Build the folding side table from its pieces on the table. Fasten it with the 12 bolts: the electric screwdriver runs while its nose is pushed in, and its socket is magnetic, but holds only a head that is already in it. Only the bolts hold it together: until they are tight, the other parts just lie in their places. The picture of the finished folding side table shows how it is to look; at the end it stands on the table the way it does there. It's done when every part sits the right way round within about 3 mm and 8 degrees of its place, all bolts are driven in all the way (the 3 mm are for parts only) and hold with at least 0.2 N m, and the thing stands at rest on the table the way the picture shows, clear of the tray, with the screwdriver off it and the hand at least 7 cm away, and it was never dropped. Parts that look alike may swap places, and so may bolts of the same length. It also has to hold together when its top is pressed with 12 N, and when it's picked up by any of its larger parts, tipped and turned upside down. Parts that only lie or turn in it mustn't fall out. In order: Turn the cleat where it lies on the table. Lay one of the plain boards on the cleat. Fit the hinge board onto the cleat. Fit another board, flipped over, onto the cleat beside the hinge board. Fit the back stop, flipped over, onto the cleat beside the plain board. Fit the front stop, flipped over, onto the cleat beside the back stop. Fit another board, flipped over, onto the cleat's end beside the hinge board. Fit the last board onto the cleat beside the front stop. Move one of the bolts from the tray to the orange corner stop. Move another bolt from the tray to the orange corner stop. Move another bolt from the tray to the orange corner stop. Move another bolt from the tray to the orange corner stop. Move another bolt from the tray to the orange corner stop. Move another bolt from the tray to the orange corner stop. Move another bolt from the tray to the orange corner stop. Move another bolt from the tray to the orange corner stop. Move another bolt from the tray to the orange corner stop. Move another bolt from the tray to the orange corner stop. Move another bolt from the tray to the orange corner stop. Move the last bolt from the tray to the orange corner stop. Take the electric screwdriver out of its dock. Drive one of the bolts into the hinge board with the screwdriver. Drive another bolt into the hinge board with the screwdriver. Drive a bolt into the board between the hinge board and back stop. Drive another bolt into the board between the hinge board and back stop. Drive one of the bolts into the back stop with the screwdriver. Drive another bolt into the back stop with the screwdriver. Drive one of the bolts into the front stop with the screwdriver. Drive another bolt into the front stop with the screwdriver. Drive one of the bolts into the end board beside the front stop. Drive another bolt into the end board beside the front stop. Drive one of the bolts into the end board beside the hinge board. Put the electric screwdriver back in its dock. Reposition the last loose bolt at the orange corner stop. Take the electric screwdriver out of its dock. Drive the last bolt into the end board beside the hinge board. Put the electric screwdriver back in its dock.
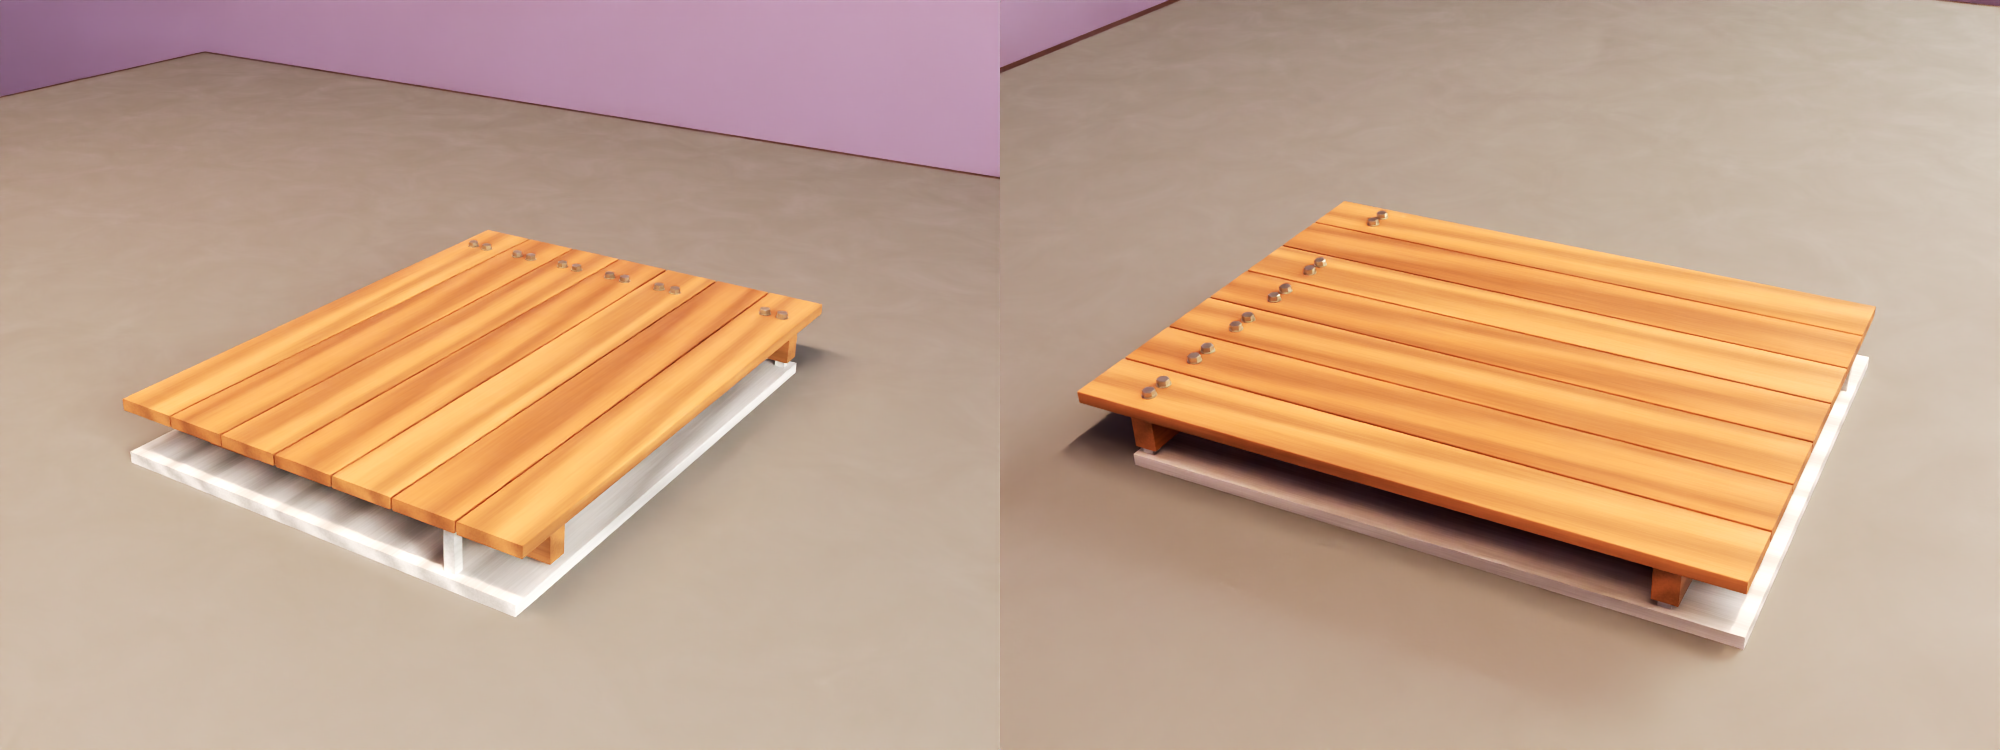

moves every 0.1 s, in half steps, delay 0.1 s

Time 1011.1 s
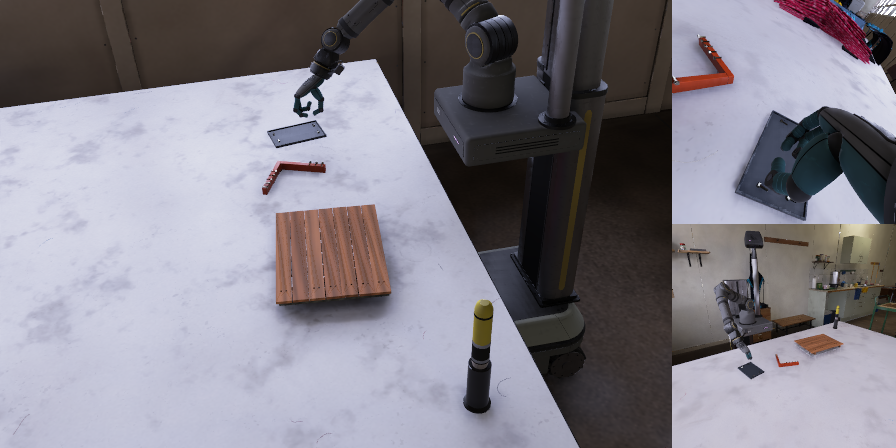C538 R465753707513596475402508481004t515527590i515552592m506536562e547660725

R500520582512480495500
R500522554510488495500
R498518530
hold
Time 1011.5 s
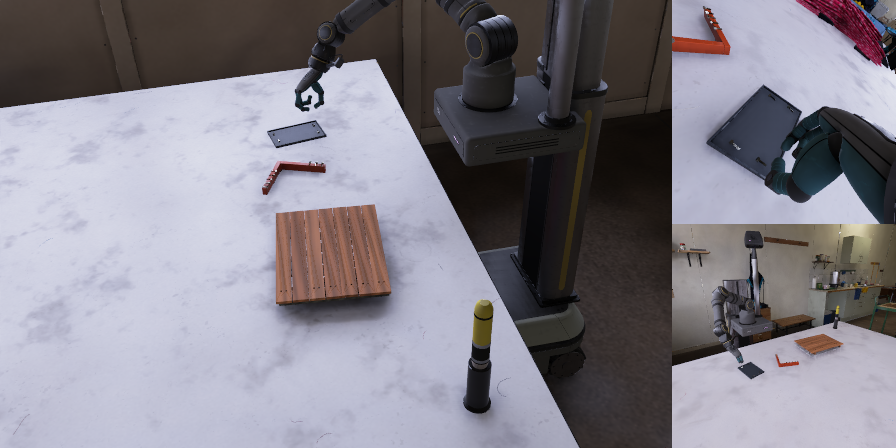C538 R465756720518597483405512471004t515527590i515552592m506536562e546666728

hold
hold
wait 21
R500506496500498500500
R499514492
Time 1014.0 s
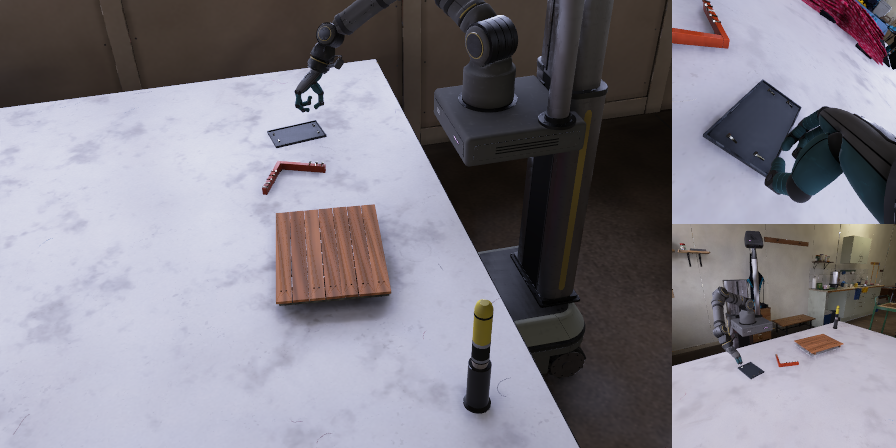C538 R465757721518597484405513471004t515527590i515552592m506536562e546667728

R499528488
R499542484500496500500
R499546484
R499544486
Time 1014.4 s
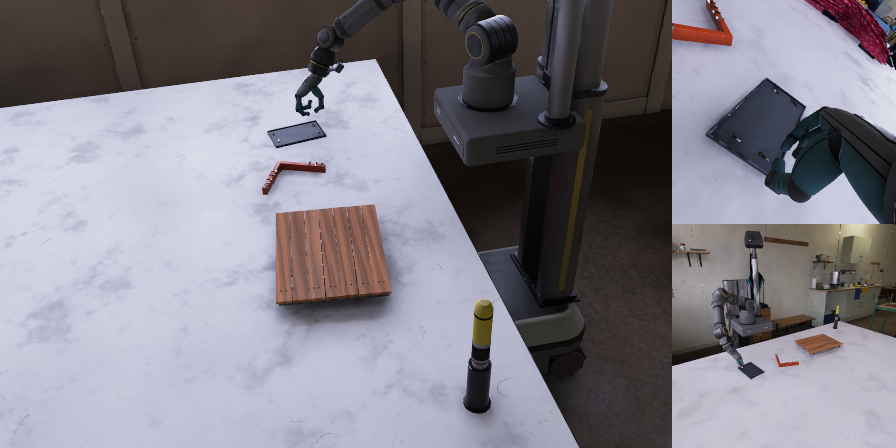C538 R465762720518597484406513470004t515527590i515552592m506536562e544670729

R499534490
R500526494
R498516498
hold
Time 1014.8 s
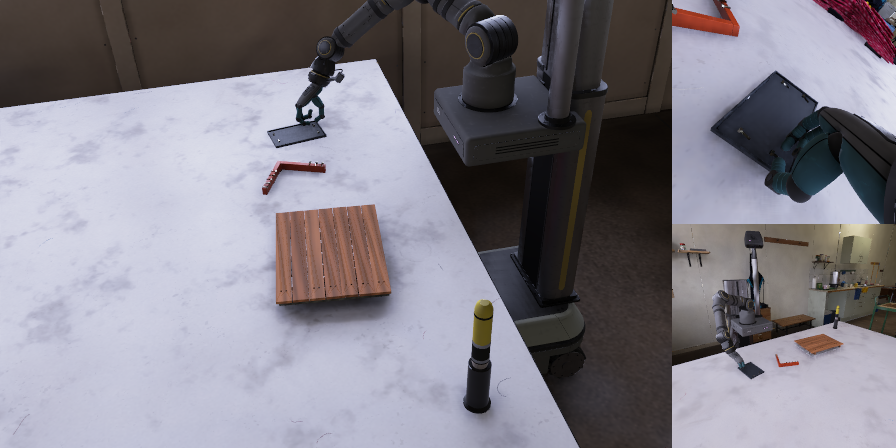C538 R465767718518597484406513469004t515527590i515552592m506536562e543673729

hold
hold
Rt500500501
hold
hold
hold
Rt499500501
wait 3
R500500500
Rt499502500i500497500
Rt500504500i501495500
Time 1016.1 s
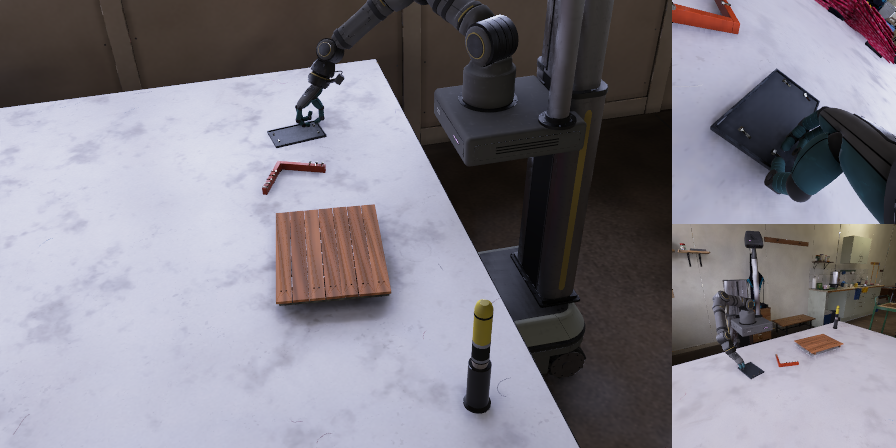C538 R465767718518597484406513469004t515527590i515552592m506536562e543673729

Rt500504500i501495500
Rt500503500i500495500
Rt500503500i500495500
Rt500503500i501495500
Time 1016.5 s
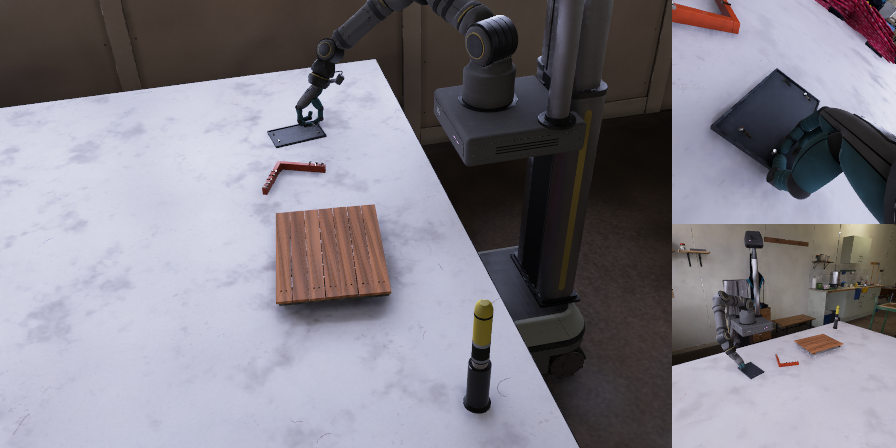C538 R465768718518597484406513469000t515531590i516547592m506536563e543673729

R500500500t500503500
Rt500500499i500499499
Rt500502498i500497498m500500499
Rt501504497i501495497m500500497
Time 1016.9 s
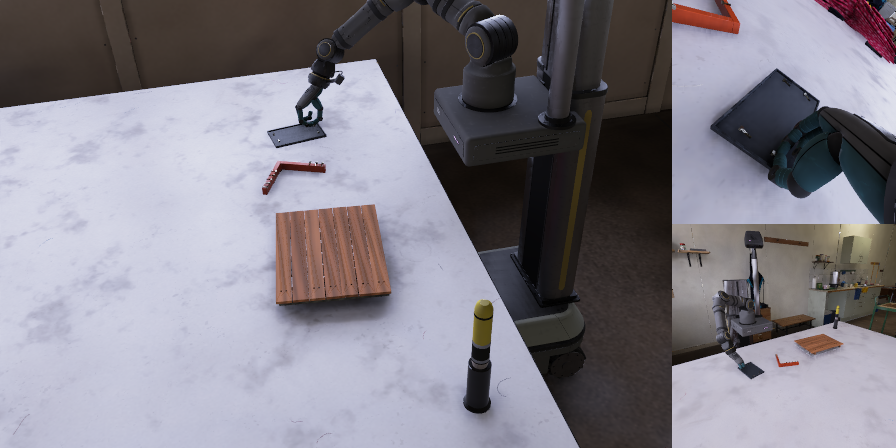C538 R465768718518597484406513469000t514532591i516543592m506536563e543673729

hold
Rt501505498m500500497
Rm500500497
Re495494492
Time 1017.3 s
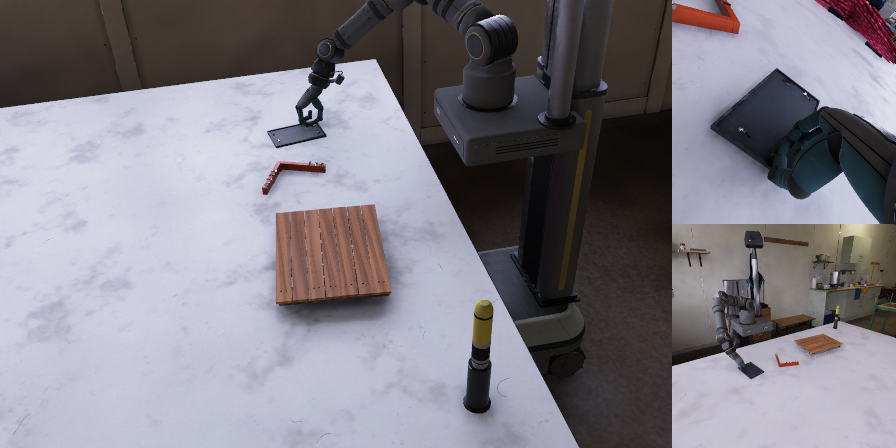C538 R465768718518597484406513469000t515532590i517543592m506536559e543673729

Rm500500497
hold
R500498498m500500497
R500492498
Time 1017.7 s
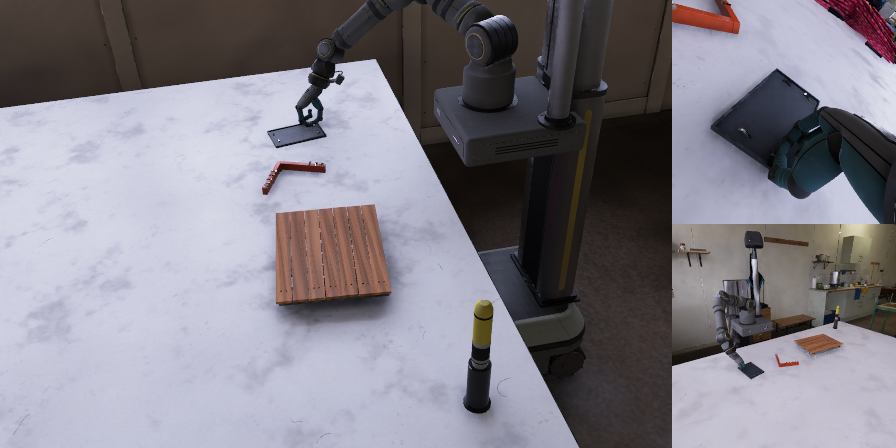C538 R465768718518597484406513469000t515533590i517543592m506536556e542673728

R500480498
R500466500m500501499
R500458500m500501499
R500456500
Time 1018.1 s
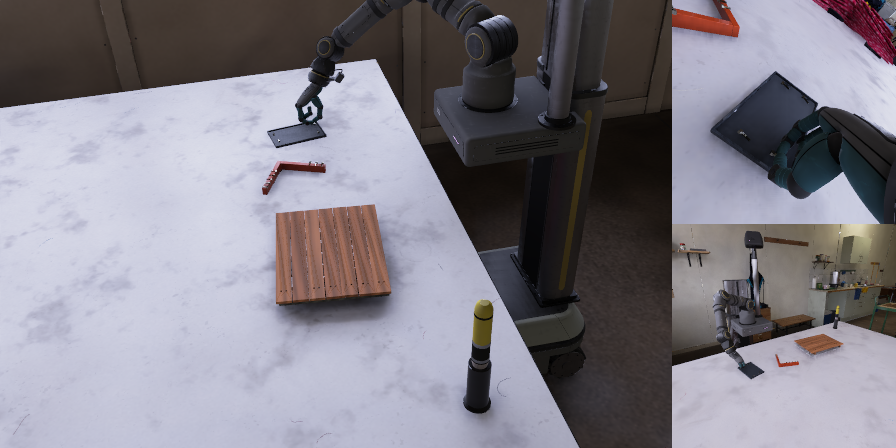C538 R465765718518597484406512469000t515533590i517543592m506537554e543670727

R500466500m500501499
hold
hold
hold
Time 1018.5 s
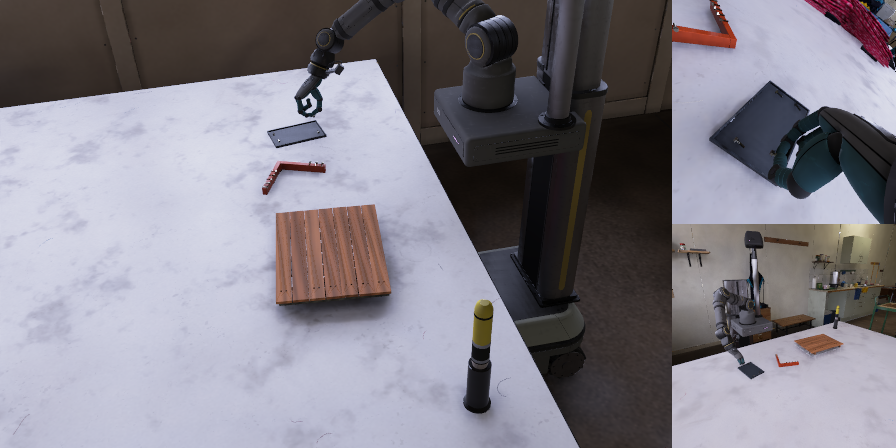C538 R465760718518597484406512469000t515533590i517543592m506538553e544667727

hold
Ri500495497
hold
hold
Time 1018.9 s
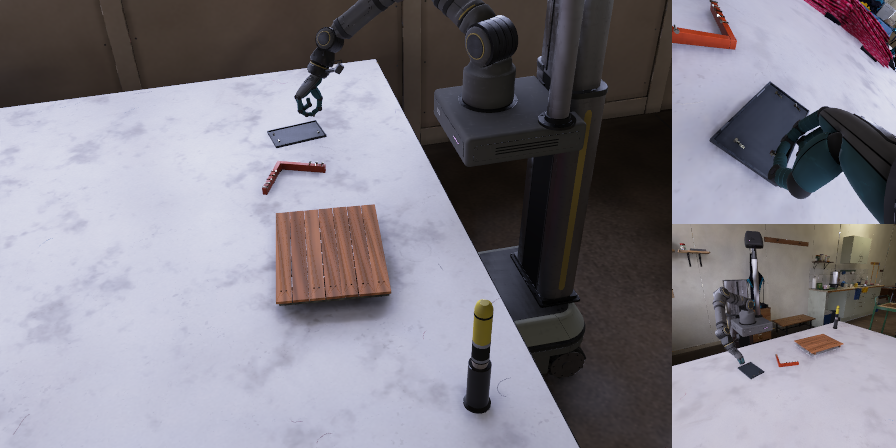C538 R465760718518597484406513469000t515533590i516543592m506538553e544667727

hold
R500498498
R497492490500496500500
R493482478500492500500
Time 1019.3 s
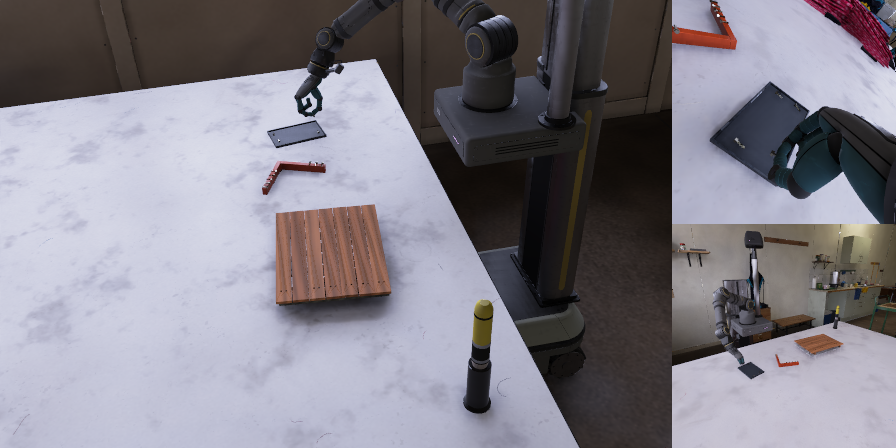C538 R465760718518597484406513469000t515533590i516543592m506538553e544667727

R483468455498484498500
R473458434498474498500
R464458412498466498500
R459468397498458500500
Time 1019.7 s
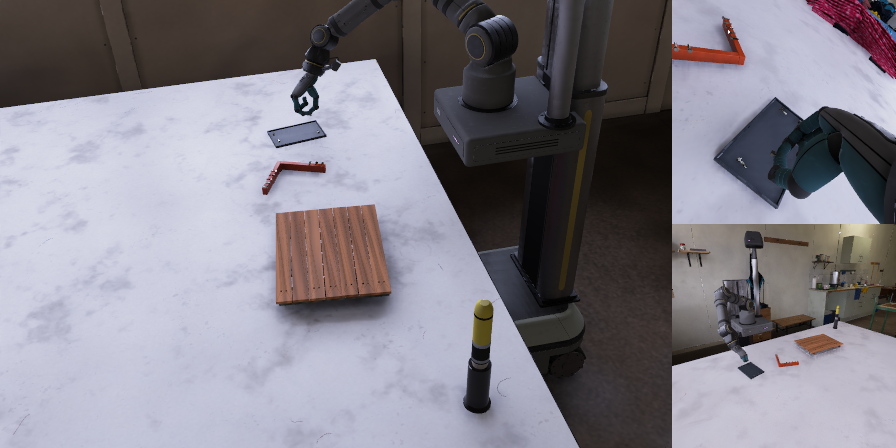C538 R462754710521597485410513458000t515533590i516543592m506538553e541666724

R458480387496452504500
R458492381497450508500
R460498378497446512500
R460500376497446516500
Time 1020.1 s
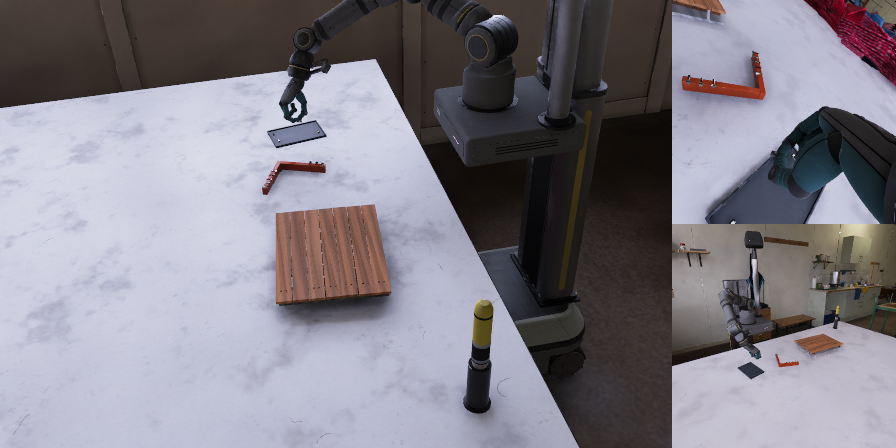C538 R456752694521597489421510439000t515533590i516543592m506538553e536669720

R460502376495444520500
R460502376494442522500
R462502378494440526500
R462500382492440531500
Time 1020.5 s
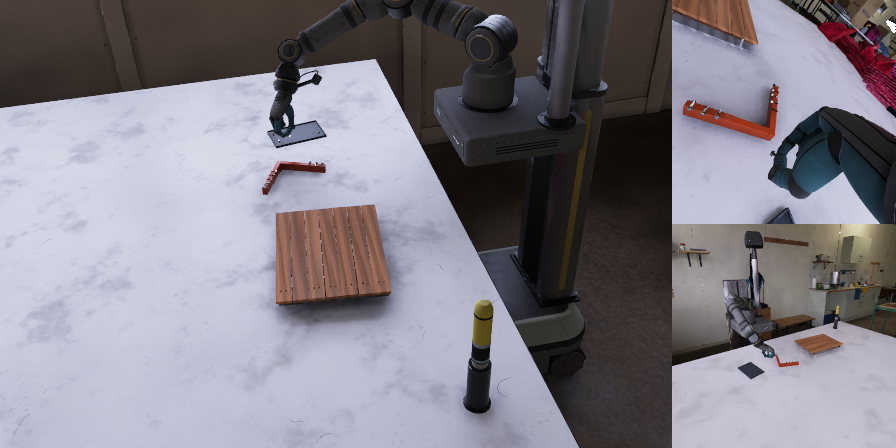C538 R449752676514599492443502418000t515533590i516543592m506538553e528675713

R467502394492444531500
R472506410492450529500
R482510435493464520500
R489514461497478514500
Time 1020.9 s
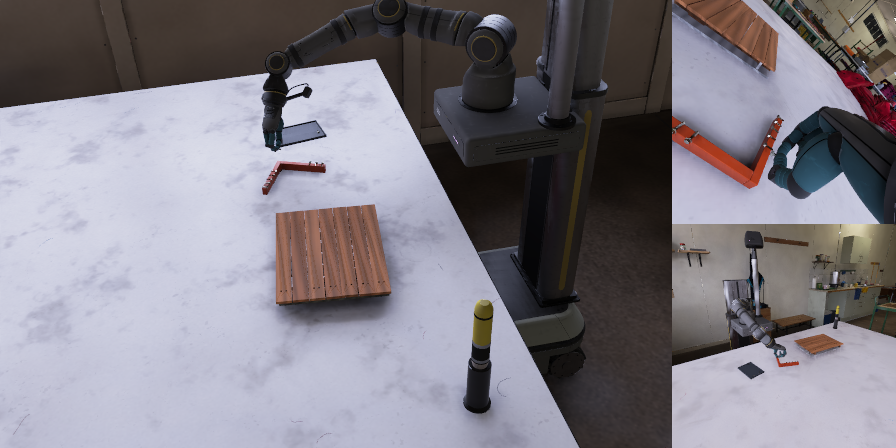C538 R443753658500600490472491404000t515533590i516543592m506538553e521686703

R495510480
hold
hold
hold
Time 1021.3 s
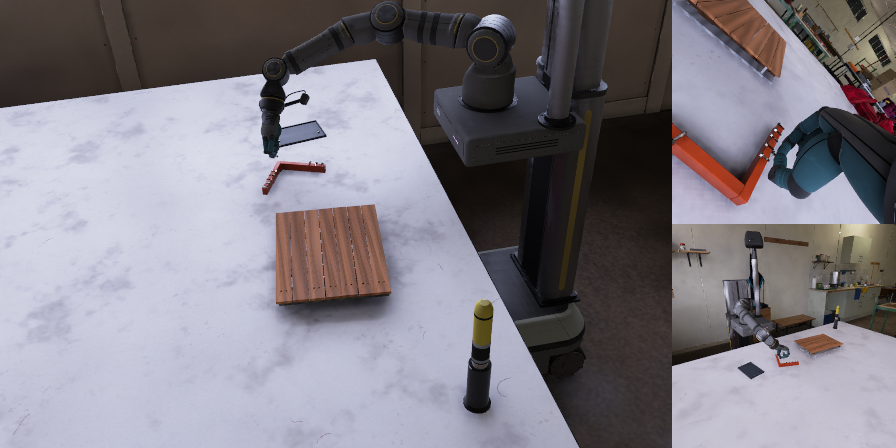C538 R443754656497599490477490403000t515533590i516543592m506538553e520688701

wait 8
Rt501504498
hold
hold
R500500500
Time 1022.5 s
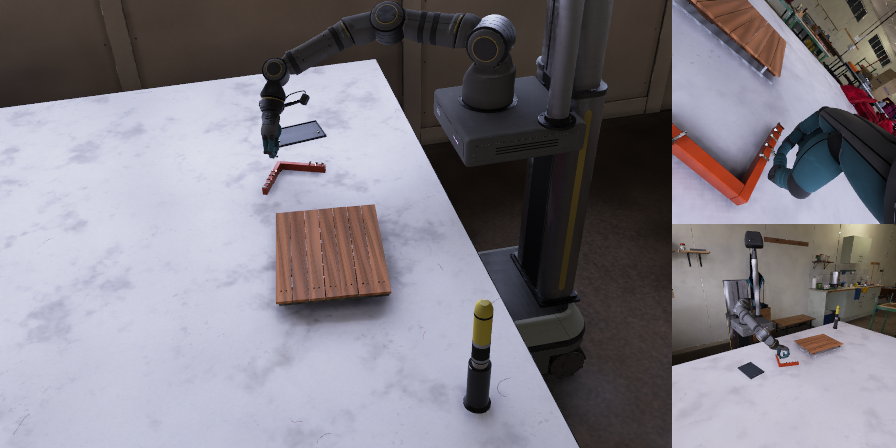C538 R443754656497599490477490403000t515533590i516543592m506538553e520688702

R502508500
R504516498
R502530498
R500538500
R498538500
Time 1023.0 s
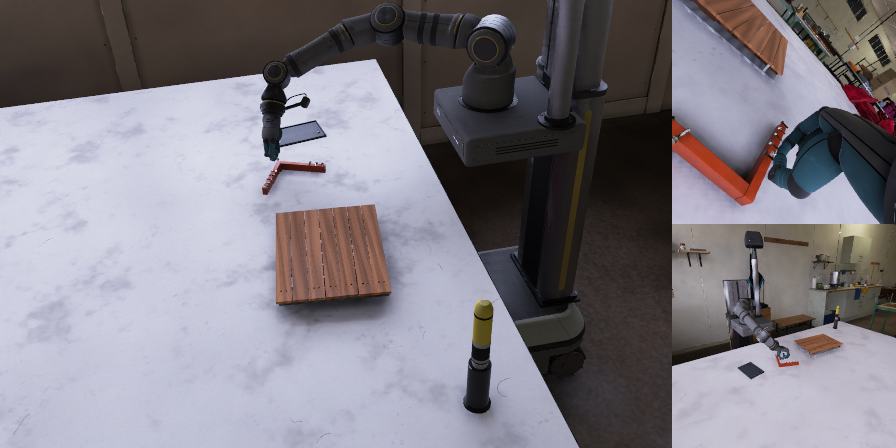C538 R443757655498599490477490403000t515533590i516543592m506538553e520688702

R498534500
R498524500
R500516500
R500508500
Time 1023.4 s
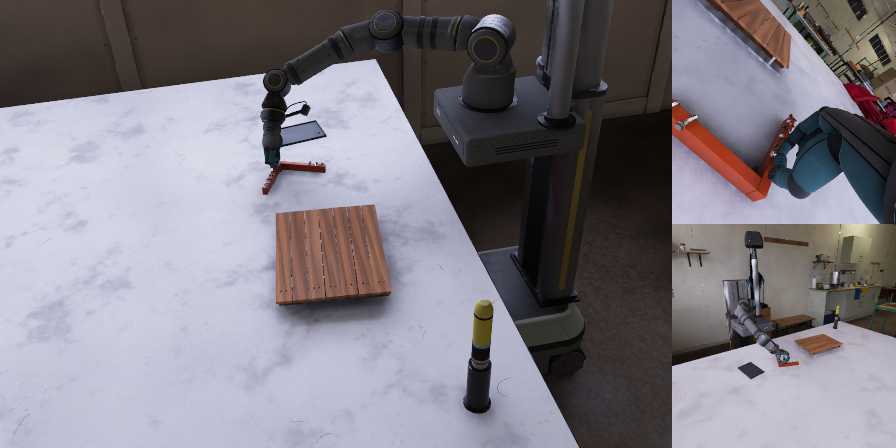C538 R443763656498599490477490403000t515533590i516543592m506538553e519693700

hold
hold
Ri501495496
hold
